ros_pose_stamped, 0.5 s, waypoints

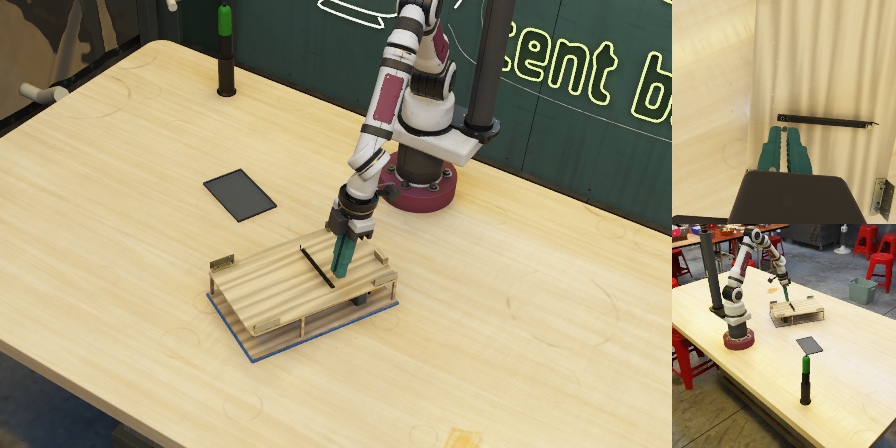R 409 42 106, 13 -9 -99, -47 -88 2, 6. Camera 1498 624 1301, -66 -36 -66, -52 85 5
pose: {position: {x: 0.4086, y: 0.0420, z: 0.1055}, orientation: {x: 0.968, y: -0.238, z: 0.076, w: 0.030}}
gripper: {position: 0.0061}

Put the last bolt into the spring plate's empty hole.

pose: {position: {x: 0.4125, y: 0.0423, z: 0.0923}, orientation: {x: 0.968, y: -0.240, z: 0.068, w: 0.029}}
gripper: {position: 0.0001}
